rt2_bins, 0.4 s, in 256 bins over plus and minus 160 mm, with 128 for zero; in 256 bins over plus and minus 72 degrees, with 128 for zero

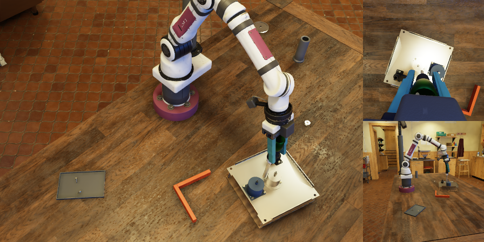R 455 -45 968, 26 -2 -97, -7 -100 0, 34. Camera 673 -657 1880, -42 44 -79, 70 71 2

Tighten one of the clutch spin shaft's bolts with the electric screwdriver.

0 131 129 124 128 128 128 178
